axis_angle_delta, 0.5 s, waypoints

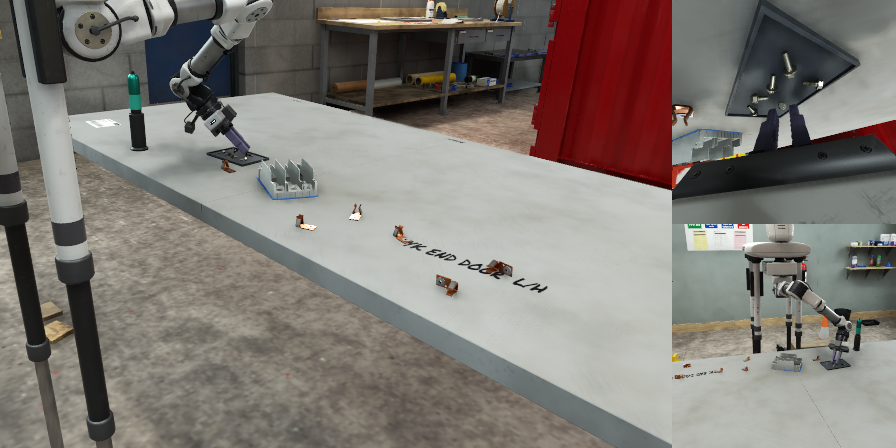R 715 190 789, 49 -46 -75, 69 73 0, 17. Base. Camera -194 -1081 1210, 65 65 -38, 72 -70 4

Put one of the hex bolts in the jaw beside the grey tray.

position: 0.3 -0.6 -0.8; rotation: 0.59 -0.13 0.80 0.4
base: 0.0 0.0 0.0
